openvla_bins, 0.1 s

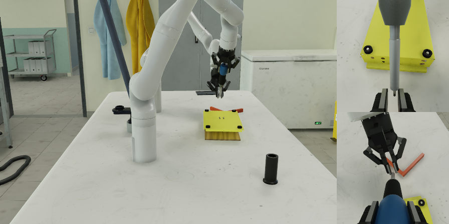R 269 -212 1681, 1 63 78, 96 22 -19, 37. L 272 -98 1854, 0 88 -48, -100 1 1, 13. Camera 1303, -1 -96 -28

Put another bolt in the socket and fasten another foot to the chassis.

128 127 126 127 125 125 0 128 125 130 127 127 128 39
